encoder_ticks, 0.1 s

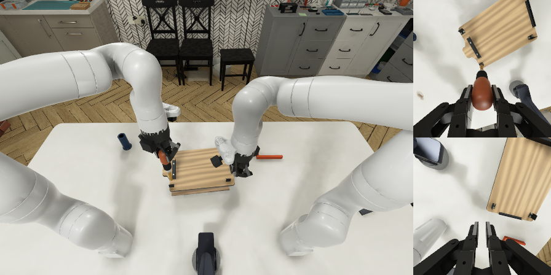R joints 52 1 1 117 0 61 60, 239 -108 1010, 0 1 -100, 94 35 0, 13. L joints 24 -3 -19 108 -1 75 -18, 262 137 1075, 0 0 -100, -40 -91 0, 34. Camera -84 -1 1581, 63 -1 -77, -1 -100 0
2635,2058,2058,3382,2045,2747,2727,13,2316,2014,1837,3277,2035,2899,1846,34

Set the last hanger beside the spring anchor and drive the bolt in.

2595,1984,2089,3412,2055,2796,2824,9,2315,2018,1837,3296,2032,2874,1848,0
